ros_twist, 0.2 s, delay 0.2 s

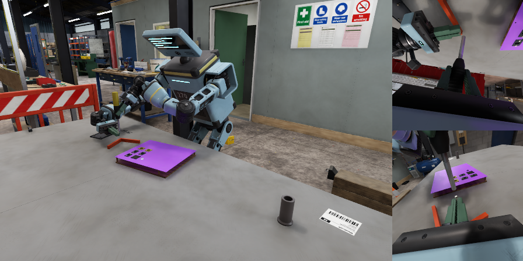R 616 -43 72, -12 96 -25, 99 13 0, 2. L 613 -18 200, 70 -12 -70, 17 98 0, 30. Base. Camera 1184 1174 523, -66 -68 -32, -71 70 0

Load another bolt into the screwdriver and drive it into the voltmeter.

right_twist: {linear: {x: -0.004, y: 0.010, z: 0.004}, angular: {x: 0.00, y: 0.00, z: 0.00}}
right_gripper: {position: 0.000}
left_twist: {linear: {x: 0.000, y: 0.000, z: 0.000}, angular: {x: 0.00, y: 0.00, z: 0.00}}
left_gripper: {position: 0.000}
cmd_vel: {linear: {x: 0.000, y: 0.000}, angular: {z: 0.00}}
